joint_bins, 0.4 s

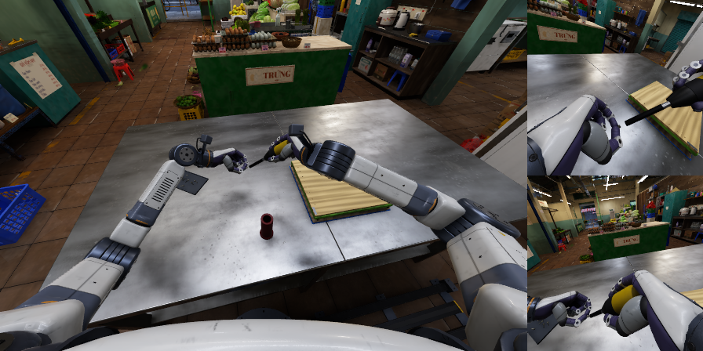R joints 56 41 -60 124 27 -64 103, 557 -31 225, 26 68 -69, 96 -23 13, 27, tips 15 24 124, 24 66 125, 5 66 125, -10 43 56, -22 42 51. L joints 34 27 -27 91 74 -63 27, 589 65 120, -25 -75 -62, -96 27 6, 0, tips 18 -41 106, 19 -53 108, 7 -45 65, -10 -42 58, -22 -41 52. Torso joints 646. Base. Head 0 48. Camera 129 0 596, 67 0 -74, 0 -100 0

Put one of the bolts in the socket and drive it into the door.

128 128 128 128 128 128 128 31 128 128 128 128 128 128 128 128 128 128 128 128 128 128 128 123 132 134 114 140 130 105 1 128 128 128 128 128 128 128 128 128 128 128 128 128 128 128 128 128 128 128 128 128
